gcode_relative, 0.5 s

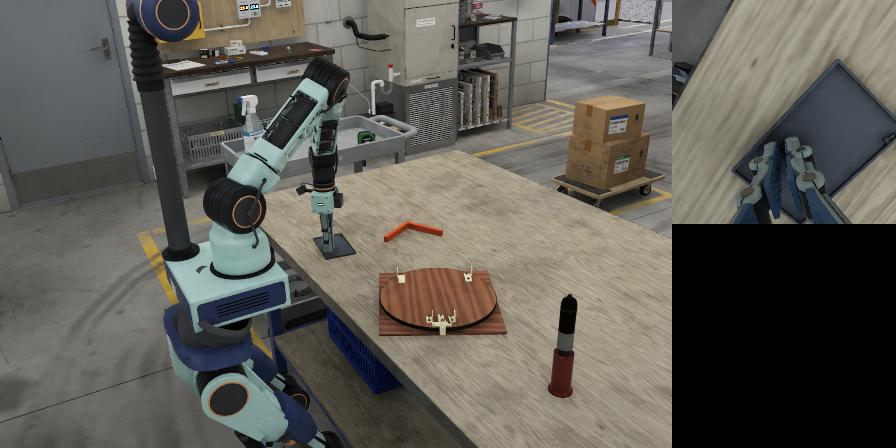R 383 309 783, 0 0 -100, 66 75 0, 7. Base. Camera -314 -1274 1635, 38 83 -41, 90 -44 -6

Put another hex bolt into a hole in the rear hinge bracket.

G91 G1 X0.9 Y-0.7 Z29.4 A-0.1 B0.1 C-1.0 S6.7
